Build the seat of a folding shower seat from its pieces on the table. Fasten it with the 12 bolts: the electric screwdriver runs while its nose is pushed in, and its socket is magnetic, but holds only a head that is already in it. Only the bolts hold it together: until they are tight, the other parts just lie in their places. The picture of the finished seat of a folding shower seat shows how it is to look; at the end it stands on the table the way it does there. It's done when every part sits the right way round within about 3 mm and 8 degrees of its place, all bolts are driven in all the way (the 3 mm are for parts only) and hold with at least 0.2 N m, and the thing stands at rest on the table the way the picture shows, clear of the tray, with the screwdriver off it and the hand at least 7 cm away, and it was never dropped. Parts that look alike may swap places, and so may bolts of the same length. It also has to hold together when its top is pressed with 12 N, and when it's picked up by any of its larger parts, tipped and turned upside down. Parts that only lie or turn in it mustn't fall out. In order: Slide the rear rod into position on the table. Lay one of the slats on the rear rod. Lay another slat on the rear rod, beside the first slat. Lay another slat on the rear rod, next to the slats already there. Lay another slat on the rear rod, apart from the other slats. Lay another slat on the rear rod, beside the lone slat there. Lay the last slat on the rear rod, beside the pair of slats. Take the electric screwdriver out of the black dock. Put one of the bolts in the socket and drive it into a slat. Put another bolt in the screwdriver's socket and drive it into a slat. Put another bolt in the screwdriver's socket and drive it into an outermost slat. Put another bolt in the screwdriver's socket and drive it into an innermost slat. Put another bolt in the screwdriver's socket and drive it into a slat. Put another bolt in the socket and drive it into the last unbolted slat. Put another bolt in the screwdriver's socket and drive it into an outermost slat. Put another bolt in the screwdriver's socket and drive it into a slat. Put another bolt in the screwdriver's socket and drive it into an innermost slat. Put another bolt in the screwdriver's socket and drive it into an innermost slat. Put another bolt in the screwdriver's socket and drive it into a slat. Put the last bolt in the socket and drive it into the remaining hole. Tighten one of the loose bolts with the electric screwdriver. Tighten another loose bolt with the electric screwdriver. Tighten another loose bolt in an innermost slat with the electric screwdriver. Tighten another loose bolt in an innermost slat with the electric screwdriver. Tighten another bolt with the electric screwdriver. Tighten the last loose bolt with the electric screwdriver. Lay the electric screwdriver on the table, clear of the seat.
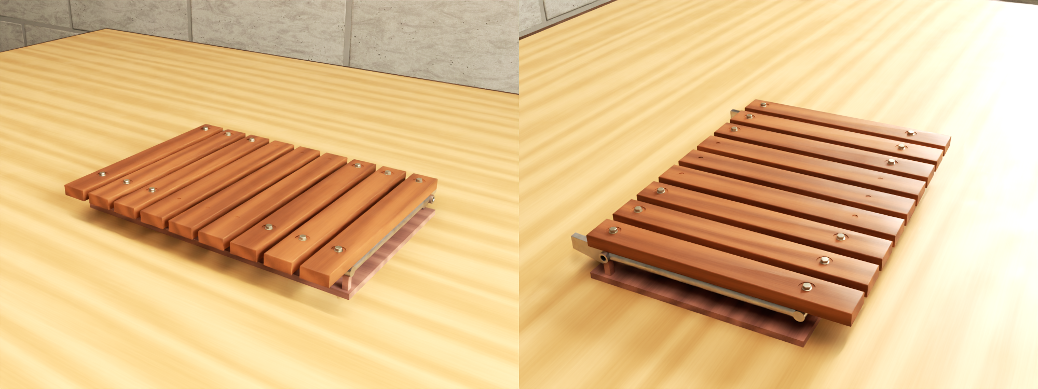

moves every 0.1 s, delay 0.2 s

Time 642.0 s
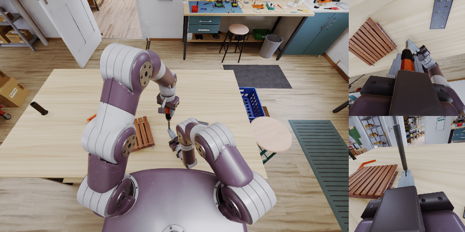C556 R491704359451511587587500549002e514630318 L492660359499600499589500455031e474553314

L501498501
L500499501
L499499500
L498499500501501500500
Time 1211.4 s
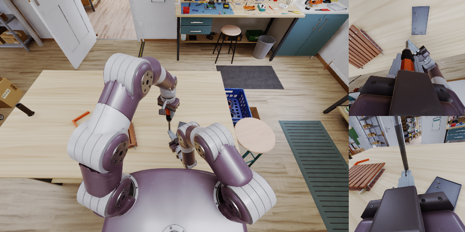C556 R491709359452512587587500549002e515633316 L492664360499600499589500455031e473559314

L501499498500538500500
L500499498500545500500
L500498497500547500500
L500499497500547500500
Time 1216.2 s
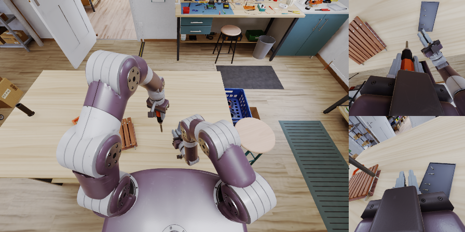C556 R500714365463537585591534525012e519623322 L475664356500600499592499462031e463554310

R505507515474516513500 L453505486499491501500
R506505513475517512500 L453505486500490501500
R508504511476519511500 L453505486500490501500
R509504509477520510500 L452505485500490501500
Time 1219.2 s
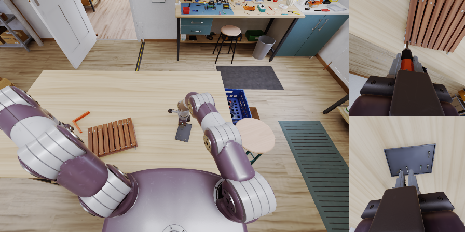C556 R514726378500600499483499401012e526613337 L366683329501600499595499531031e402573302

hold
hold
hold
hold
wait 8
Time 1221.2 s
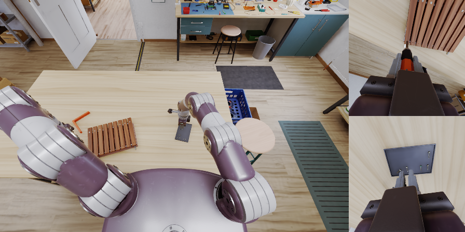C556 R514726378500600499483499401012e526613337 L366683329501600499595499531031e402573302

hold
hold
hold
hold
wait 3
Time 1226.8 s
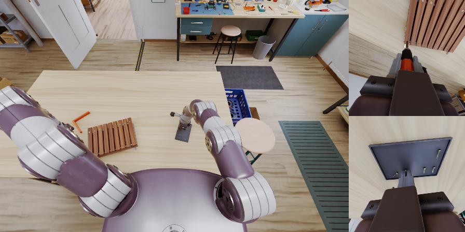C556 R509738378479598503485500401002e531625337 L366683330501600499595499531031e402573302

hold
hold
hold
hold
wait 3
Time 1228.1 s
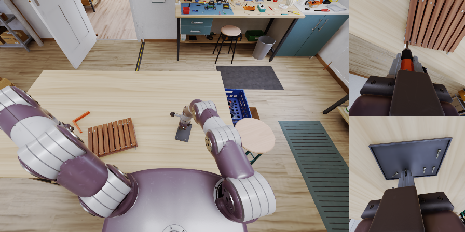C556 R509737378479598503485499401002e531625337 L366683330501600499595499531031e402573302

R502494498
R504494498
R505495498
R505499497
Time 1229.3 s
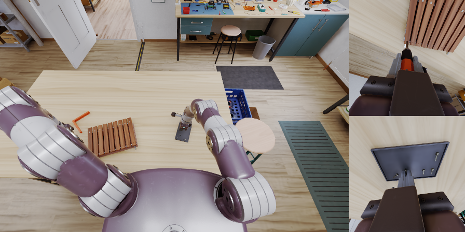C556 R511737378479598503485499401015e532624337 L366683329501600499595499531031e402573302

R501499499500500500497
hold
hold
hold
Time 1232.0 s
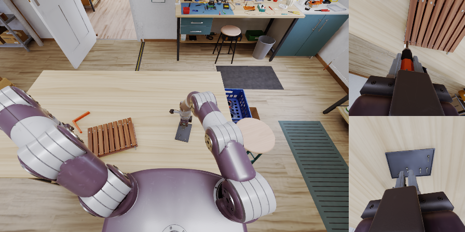C556 R516726377500600499484499401012e527612337 L366683329501600499595499531031e402573302

hold
hold
hold
hold
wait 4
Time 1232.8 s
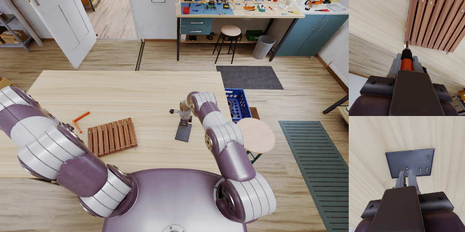C556 R516726377500600499484499401012e527612337 L366683329501600499595499531031e402573302

hold
hold
hold
hold
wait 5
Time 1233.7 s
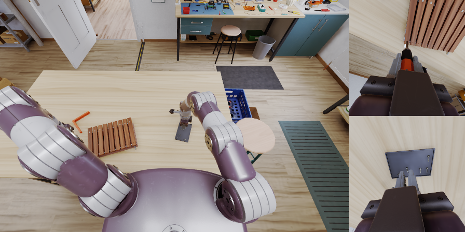C556 R516726377500600499484499401012e527612337 L366683329501600499595499531031e402573302

hold
hold
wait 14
L501498497
L502499496
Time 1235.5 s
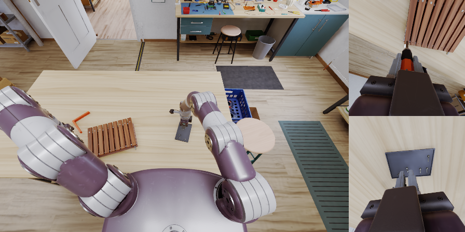C556 R516726377500600499484499401012e527612337 L366683329501600499595499531031e402573302

L502500496
L502501496
L501501497
L500500499
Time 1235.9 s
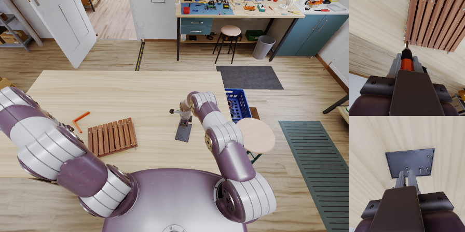C556 R516726377500600499484499401012e527612337 L367684328501600499595499531031e402573301

L501500499
L501500499
L501500499
L501497499
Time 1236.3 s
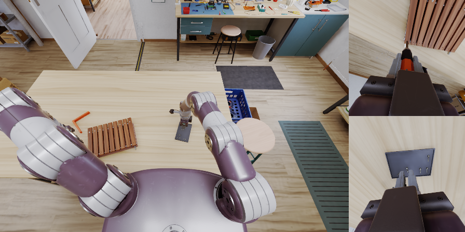C556 R516726377500600499484499401012e527612337 L367685328501600499595499531031e401574302

hold
hold
hold
hold
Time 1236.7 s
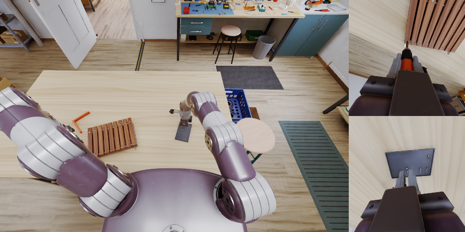C556 R516726377500600499484499401012e527612337 L367685328501600499595499531031e401574302

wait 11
L502497499
hold
L502498498
L502499498
L501500498
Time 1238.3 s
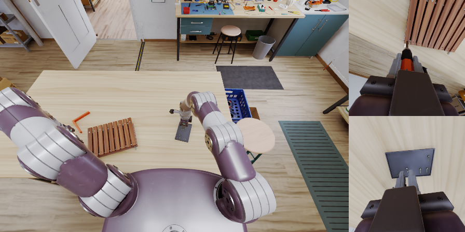C556 R516726377500600499484499401012e527612337 L367685328501600499595499531031e401574302

L501501499
L501498499
hold
hold
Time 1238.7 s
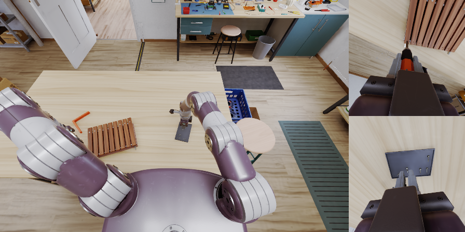C556 R516726377500600499484499401012e527612337 L367685328501600499595499531031e401574302

hold
hold
hold
hold
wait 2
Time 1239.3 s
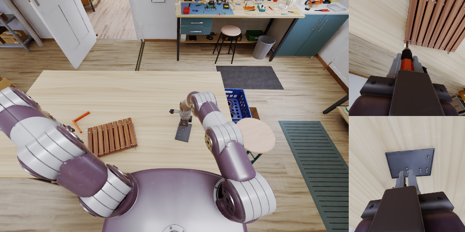C556 R516726377500600499484499401012e527612337 L367685328501600499595499531031e401574301

hold
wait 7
L501497499
hold
L501498500
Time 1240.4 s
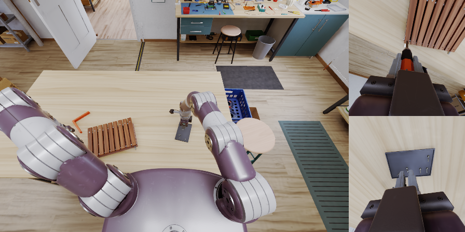C556 R516726377500600499484499401012e527612337 L367685328501600499595499531031e401573301

L501499500
L501500499
hold
L501498499
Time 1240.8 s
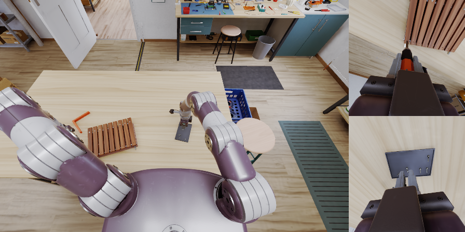C556 R516726377500600499484499401012e527612337 L367685328501600499595499531031e401574302

hold
hold
hold
hold
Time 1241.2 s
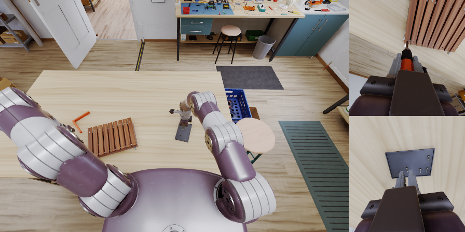C556 R516726377500600499484499401012e527612337 L367685328501600499595499531031e401574302

hold
hold
hold
hold
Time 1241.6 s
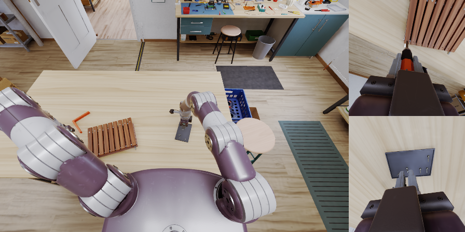C556 R516726377500600499484499401012e527612337 L367685328501600499595499531031e401574302

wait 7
L501497499
hold
hold
L501499499
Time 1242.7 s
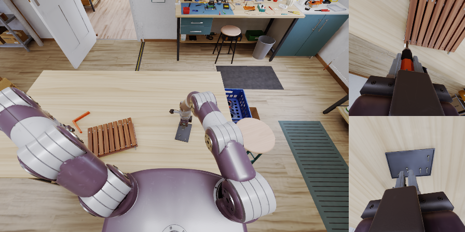C556 R516726377500600499484499401012e527612337 L367685328501600499595499531031e401574302

hold
L501498499
hold
hold
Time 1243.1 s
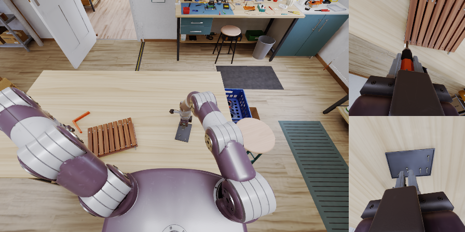C556 R516726377500600499484499401012e527612337 L367685328501600499595499531031e401574302

hold
hold
hold
hold
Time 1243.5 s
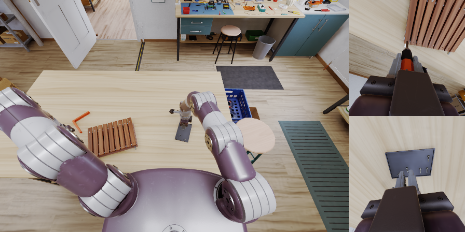C556 R516726377500600499484499401012e527612337 L367685328501600499595499531031e401574302

hold
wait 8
L501497498
hold
hold
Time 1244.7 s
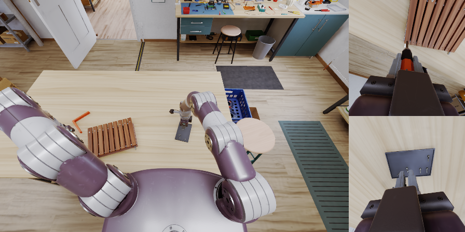C556 R516726377500600499484499401012e527612337 L367685328501600499595499531031e401574302

L502498499
L502499499
L501500499
L501500498
L501500498
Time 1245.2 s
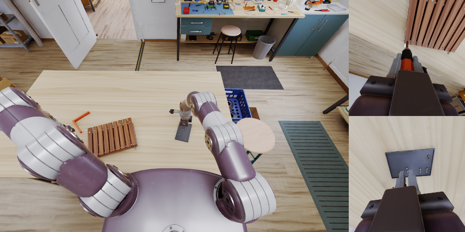C556 R516726377500600499484499401012e527612337 L367685328501600499595499531031e401574302

hold
L501499499
L500500499
L499501498
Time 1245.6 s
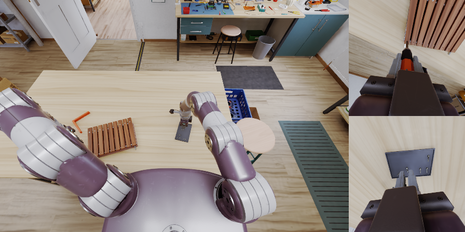C556 R516726377500600499484499401012e527612337 L367686328501600499595499531031e401574302

L499501498
L500500499
L501500499
L502500499
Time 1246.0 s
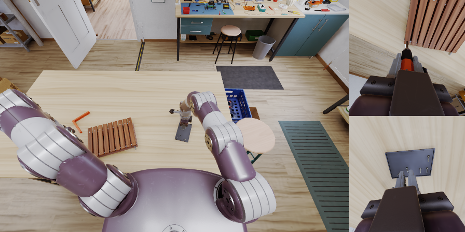C556 R516726377500600499484499401012e527612337 L366688328501600499595499531031e400576302

L501498499
L501498499
hold
hold
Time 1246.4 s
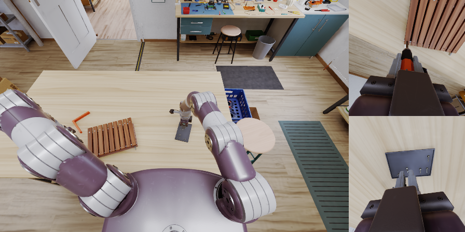C556 R516726377500600499484499401012e527612337 L366688328501600499595499531031e400576302

hold
hold
hold
hold
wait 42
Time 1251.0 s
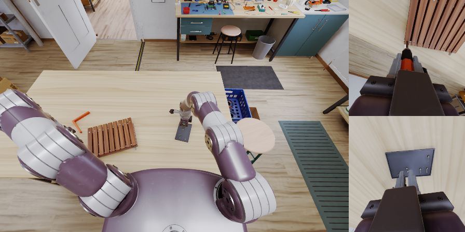C556 R516726377500600499484499401012e527612337 L366688328501600499595499531031e400576302

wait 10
R499502499500500500497
R496506500500500500506
R493512500
R490517500 L500498498
R491518501
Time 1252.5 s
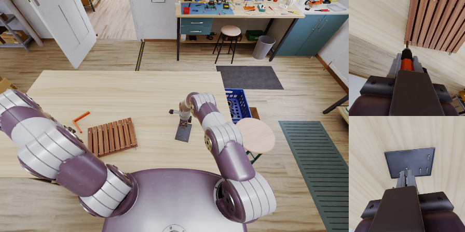C556 R515728377500600499484499401008e526616337 L366688328501600499595499531031e400576302

R494514500 L502498498
R498510499 L503498498
R500508500 L503498498
R501506499 L503498499
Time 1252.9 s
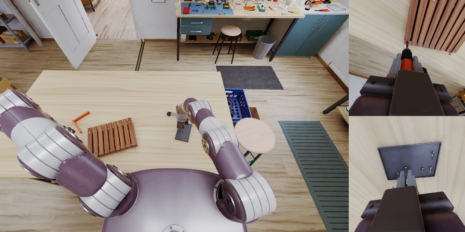C556 R511735377500600499485499401008e525625335 L366688328501600499595499531031e400575302

R501503499 L502498500
L501498501
R501500499
L500498499
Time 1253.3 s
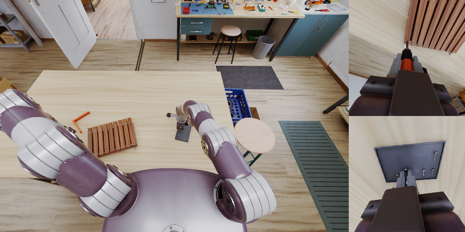C556 R511738378500600499485499401008e525627335 L367688328501600499595500531031e401576302

hold
L500498498
L500498498
hold
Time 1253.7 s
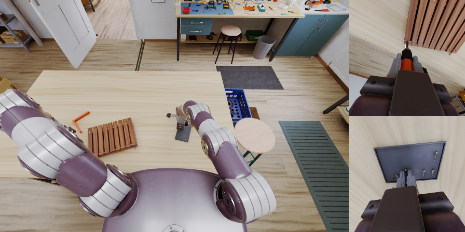C556 R511738378500600499485499401008e525627335 L366688328501600499595500531031e400576302

hold
L502499499
hold
L502500499
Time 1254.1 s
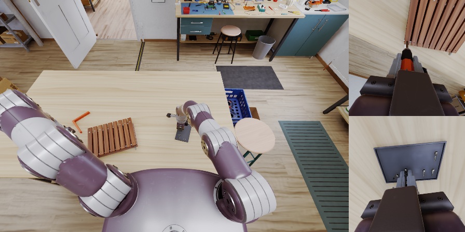C556 R511738378500600499485499401008e525627335 L366688328501600499595499531031e400576302

R501499499 L501501499
L501502499
hold
hold
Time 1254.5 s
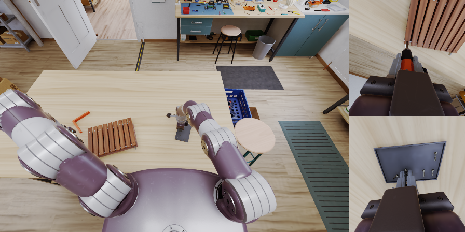C556 R511738378500600499485499401008e525627335 L366688328501600499595500531031e400576302

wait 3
L501502499
hold
hold
L502502498
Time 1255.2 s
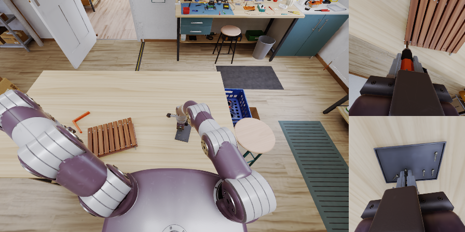C556 R511738378500600499485499401008e524627335 L366688328501600499595499531031e400576302

hold
hold
hold
L501502499
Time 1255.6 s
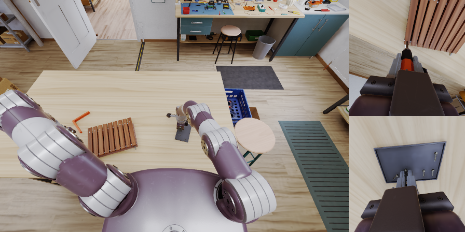C556 R511738378500600499485499401008e524627335 L366688328501600499595500531031e400576302

hold
hold
L502502498
hold
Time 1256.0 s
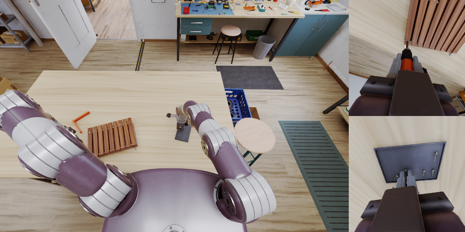C556 R511738378500600499485499401008e524627335 L366689328501600499595499531031e400577302

L501502499
hold
hold
hold
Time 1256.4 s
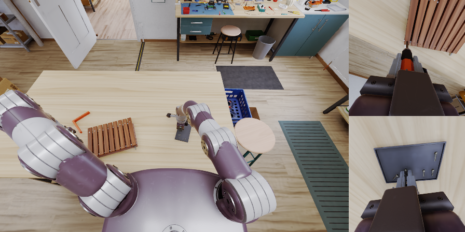C556 R511738378500600499485499401008e524627335 L366689328501600499595499531031e400577303

hold
hold
hold
hold
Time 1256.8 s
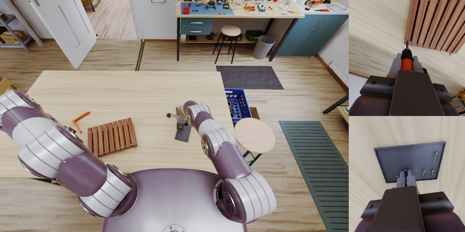C556 R511738378500600499485499401008e524627335 L366689328501600499595500531031e400577303

hold
hold
hold
R501500499500500500492 L502502499
